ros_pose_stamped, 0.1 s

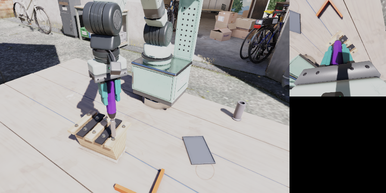R 478 82 294, 0 1 -100, 92 -39 0, 29. Camera 817 419 596, -72 -45 -53, -55 84 2
pose: {position: {x: 0.4781, y: 0.0820, z: 0.2939}, orientation: {x: -0.835, y: -0.550, z: -0.003, w: 0.002}}
gripper: {position: 0.0294}

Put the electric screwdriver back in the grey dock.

pose: {position: {x: 0.4649, y: 0.1009, z: 0.3109}, orientation: {x: -0.820, y: -0.572, z: -0.003, w: 0.002}}
gripper: {position: 0.0184}
